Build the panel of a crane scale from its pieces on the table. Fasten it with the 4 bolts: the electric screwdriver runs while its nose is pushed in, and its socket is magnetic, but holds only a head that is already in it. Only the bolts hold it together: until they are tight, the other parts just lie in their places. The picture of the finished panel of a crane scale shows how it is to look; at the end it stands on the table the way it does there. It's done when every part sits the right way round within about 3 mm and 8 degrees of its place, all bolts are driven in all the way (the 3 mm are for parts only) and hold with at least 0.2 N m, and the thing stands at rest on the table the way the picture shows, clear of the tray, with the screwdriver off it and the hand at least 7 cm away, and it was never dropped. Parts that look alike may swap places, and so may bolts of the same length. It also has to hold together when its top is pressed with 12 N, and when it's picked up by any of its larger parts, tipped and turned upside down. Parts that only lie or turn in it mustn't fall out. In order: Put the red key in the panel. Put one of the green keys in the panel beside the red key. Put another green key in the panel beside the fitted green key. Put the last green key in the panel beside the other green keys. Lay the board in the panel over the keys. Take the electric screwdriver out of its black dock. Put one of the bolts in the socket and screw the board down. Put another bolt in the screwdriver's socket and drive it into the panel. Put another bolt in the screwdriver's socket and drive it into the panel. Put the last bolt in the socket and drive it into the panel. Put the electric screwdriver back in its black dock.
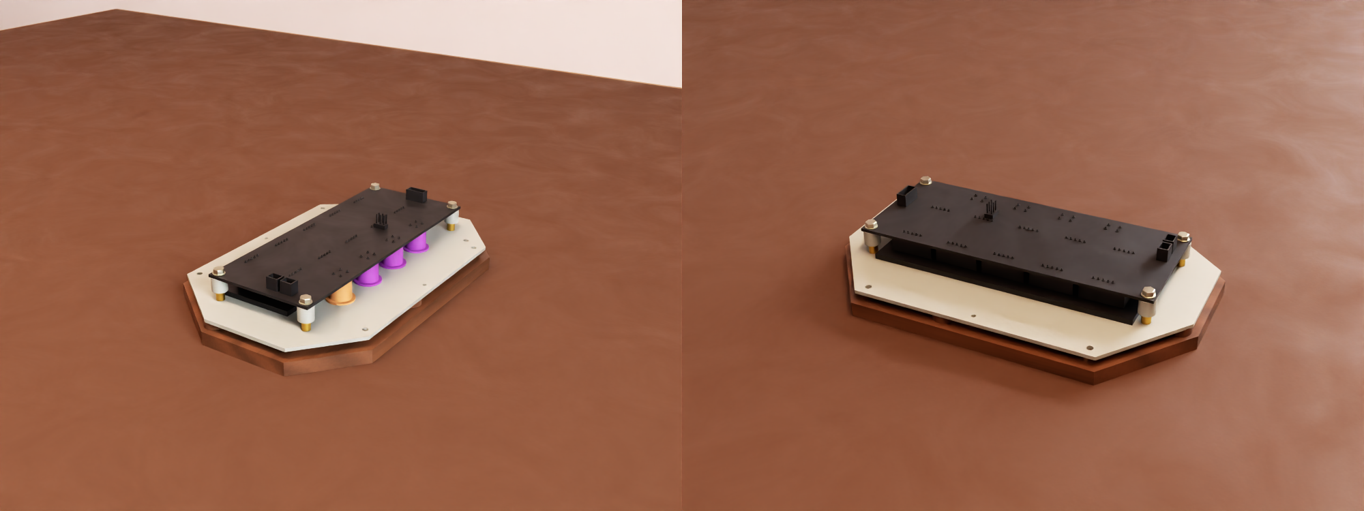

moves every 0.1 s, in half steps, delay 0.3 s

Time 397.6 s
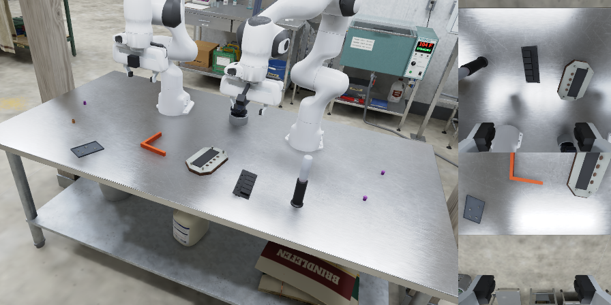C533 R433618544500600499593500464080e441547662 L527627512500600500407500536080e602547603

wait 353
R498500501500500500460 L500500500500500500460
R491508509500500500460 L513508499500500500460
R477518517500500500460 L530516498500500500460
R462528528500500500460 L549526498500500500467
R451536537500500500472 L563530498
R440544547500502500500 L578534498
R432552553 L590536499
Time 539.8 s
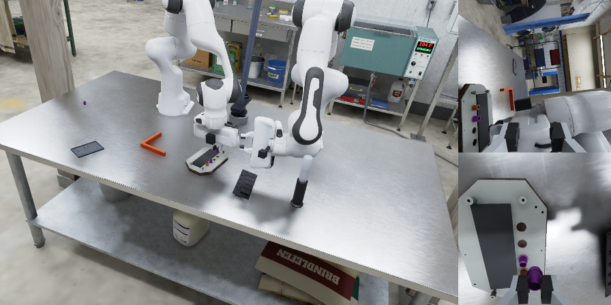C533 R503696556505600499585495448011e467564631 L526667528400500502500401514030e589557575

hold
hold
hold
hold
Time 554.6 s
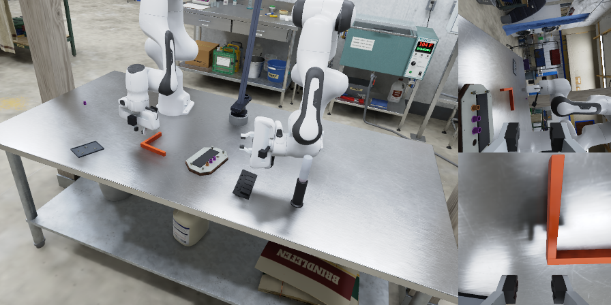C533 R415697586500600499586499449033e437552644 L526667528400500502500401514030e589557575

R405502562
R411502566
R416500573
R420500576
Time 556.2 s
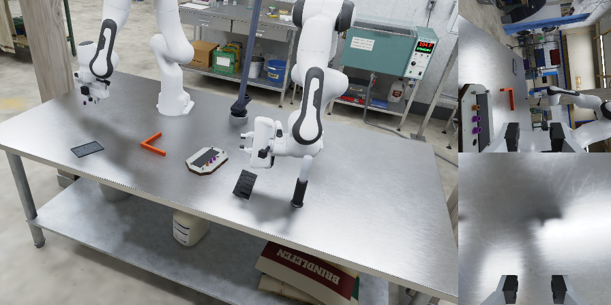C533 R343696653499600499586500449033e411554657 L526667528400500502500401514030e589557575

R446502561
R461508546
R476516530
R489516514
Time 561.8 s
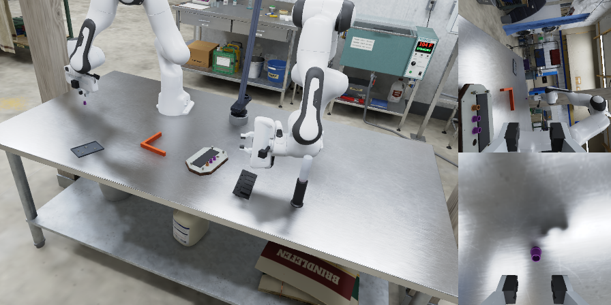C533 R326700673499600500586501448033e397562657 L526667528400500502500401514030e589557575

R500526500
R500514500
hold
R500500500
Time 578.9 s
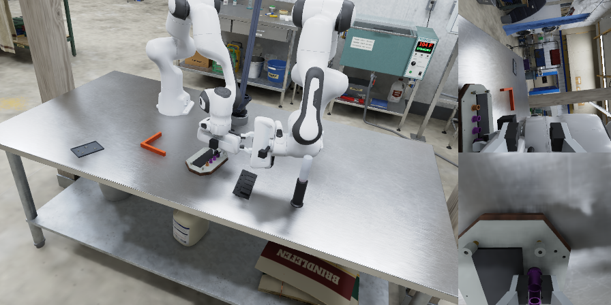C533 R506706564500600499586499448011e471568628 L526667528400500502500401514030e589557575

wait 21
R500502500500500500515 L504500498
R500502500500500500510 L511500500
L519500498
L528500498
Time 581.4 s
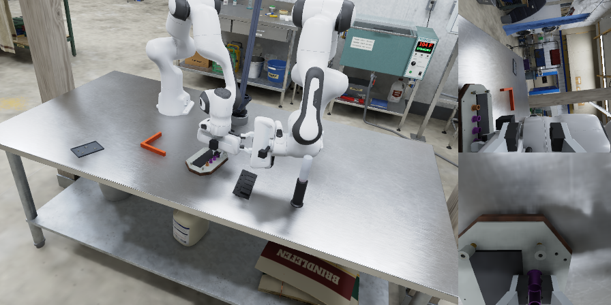C533 R506707564500600499585499448011e472568628 L526667528400500502500401514030e589557575

L526508495499500494540
L514524492498500477540
R500496500 L502534486496500462540
R500492500 L498534486496502451536
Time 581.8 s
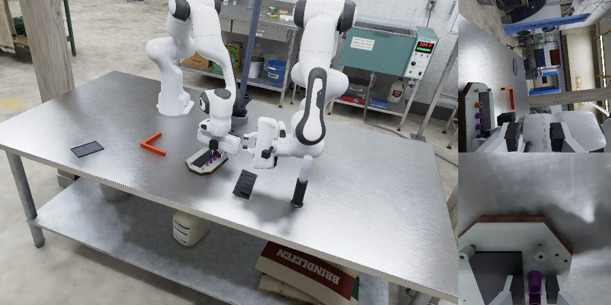C533 R506707564500600499586499448021e472568628 L529667528400500502500401514030e590557575

R500486500 L499534487496502443500
R501480502 L500534489495502436500
R495472502 L500536489494502433500
R485460505 L501536487494502433500
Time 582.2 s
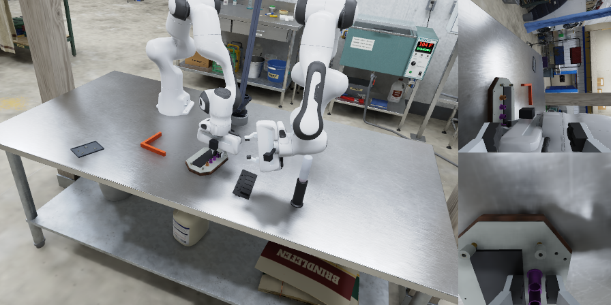C533 R506706564500600499585499448021e472568628 L531673526403524502477404516073e592554579

R472460510 L502536486494502433500
R459466516 L503534488494504437500
R452478520 L501530488495504441500
R458484514 L503530488494504443500
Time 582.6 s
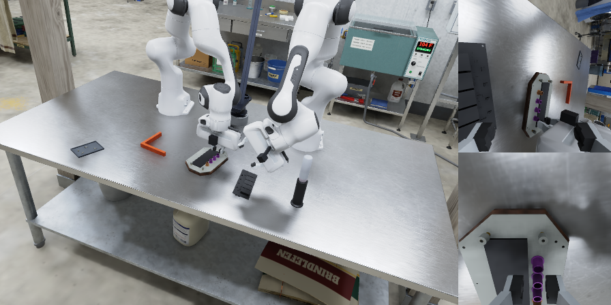C533 R504699564500600499585499448021e467562634 L532681522428569502432429520080e589553586

R474492510 L501526488494504448500e456514504
R486496504 L503524492495502454500
L503522492496502458500
R500500500 L504526494497504460500
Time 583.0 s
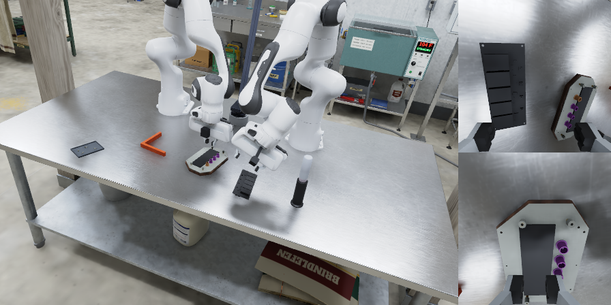C533 R496695568501600499586499448021e463559637 L533687520459591502412460523080e583554586

L502530495498504466500
L502532495499502478500
L502526495
L502514499499500498500
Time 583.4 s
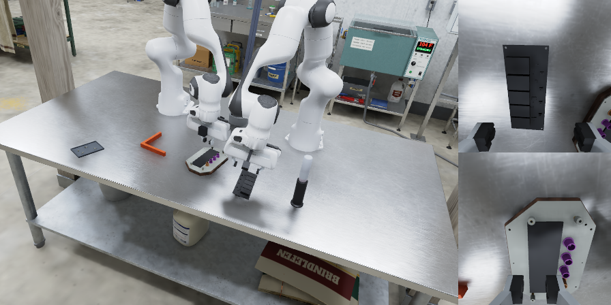C533 R494694568500600499585499448021e462558638 L533692518490600500404490526080e574558587

L500504500
hold
hold
hold
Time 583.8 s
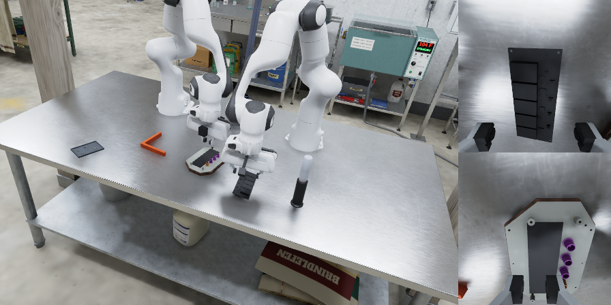C533 R494695568500600499586499448021e462558638 L534697517500600500404500527080e568561587

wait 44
Le517496484
Le528494474
Le530494473
Le528494474
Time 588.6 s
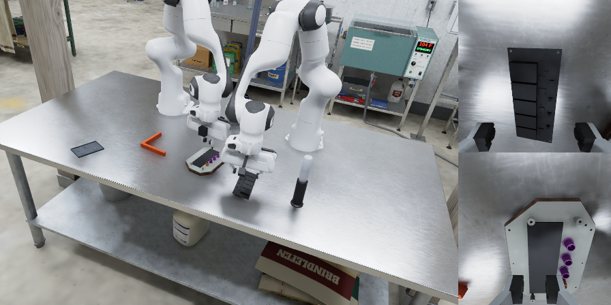C533 R494695568500600499585499448021e462558638 L533697517500600500404500527080e569561585

Le529496476
Le527496477
Le527498477
L500506500e522502475
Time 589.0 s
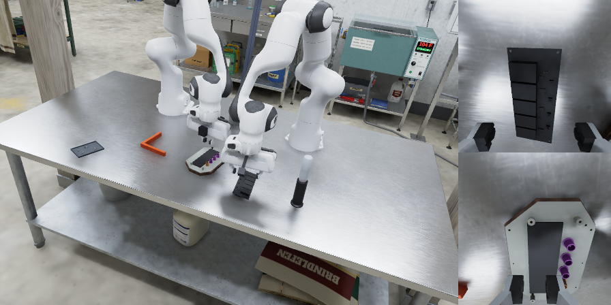C533 R494695568500600499585499448021e462558638 L533697517500600500404500527080e574560581

L500524500
L500542500
L502552499
L501548497
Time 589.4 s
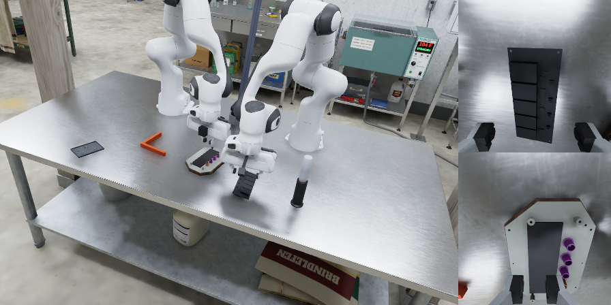C533 R494695568500600499585499448021e462558638 L533697517500600499404500527080e579560577

L499536498
L499522498
L500510500
hold
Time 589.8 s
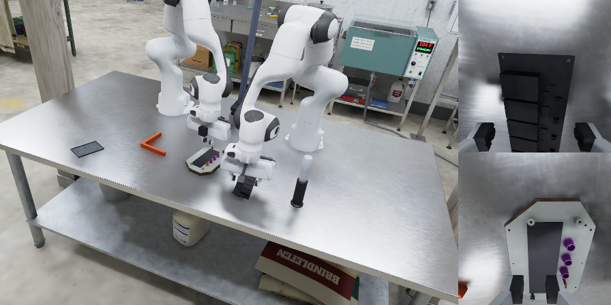C533 R494695568500600499586499448021e462558638 L534707517500600500404500527080e575565571

hold
L500498500500500500460
L500498500500500500460
L500500500500500500460
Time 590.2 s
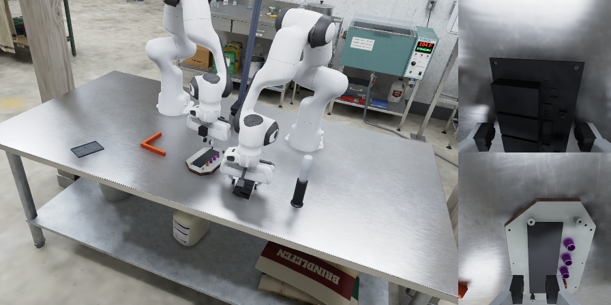C533 R494695568500600499585499448021e462558638 L534710517500600500404500527080e573567569

L500500500500500500460
L500500500500500500490
L500500500500500500490
L500500500500500500490
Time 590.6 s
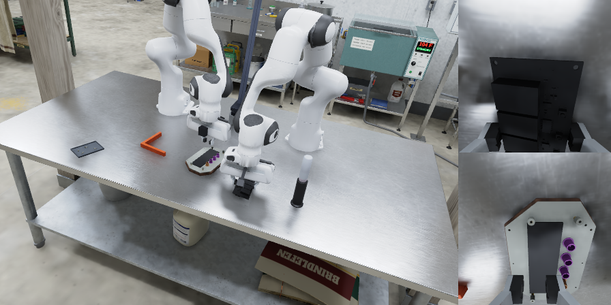C533 R494695568500600499585499448021e462558638 L534710517500600500404500527061e573567569

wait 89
Le506500495
Le512500488
R500498500500500500540
R499484498500500500540 L500496500e512498492
R498468496499500498540 L502490499
R496456482500500489540 L501482497
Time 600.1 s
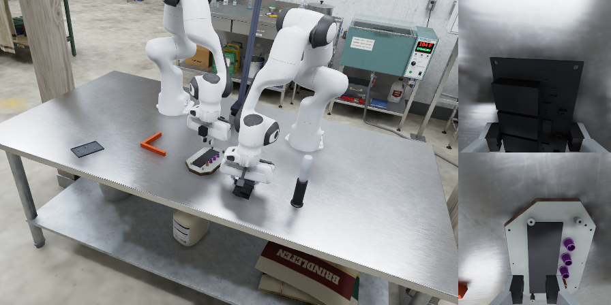C533 R494695568500600499585499448021e462558638 L534710517500600500404500527061e575567568

R493454470502500479531 L499474498
R491460460500500467500 L500458500
R492468458499500454500 L500444500501500502500
R488474455500500447500 L498432501503494512500
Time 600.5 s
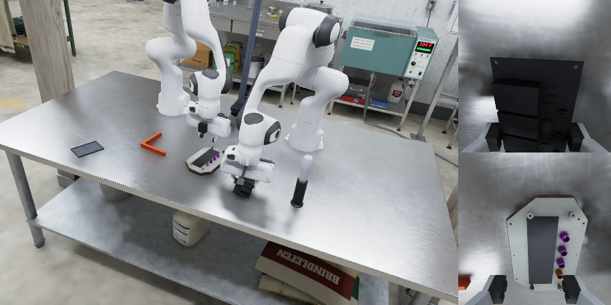C533 R494689567503600498586496448063e459556641 L534708517500600500404500527061e577566568

R489474452501500443500 L496426502504488524500
R490474449501500438500 L493426499507482536500
R491476447500502436500 L489432500510480542500
R491474445499502439500e471522456 L487434499514476546500
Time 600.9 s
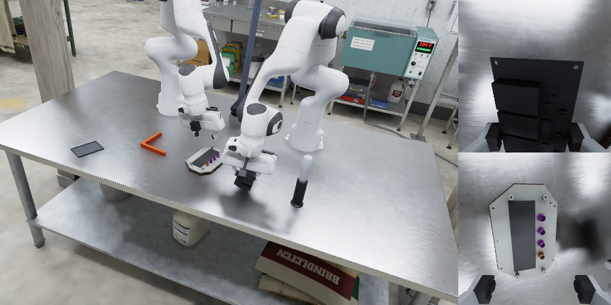C533 R491681557537593498579467449079e451555639 L533695517494600500403494524061e586557576

R488474448500500441500 L482430499517476547500
R487476451501500443500 L471432498519476551500
R486478454500500445500 L458436499521478552500
R487478456499500450500 L445452499524480553500
